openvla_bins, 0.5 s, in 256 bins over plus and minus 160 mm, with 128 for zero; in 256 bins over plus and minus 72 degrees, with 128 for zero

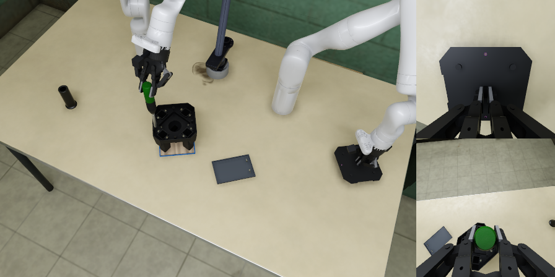R -186 -159 1117, -28 83 48, -85 -45 28, 31. L 567 79 1330, -6 50 86, -15 -86 49, 7. Camera 1987, 1 -52 -85

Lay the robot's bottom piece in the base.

53 97 147 128 128 128 0 85 116 69 128 128 128 0
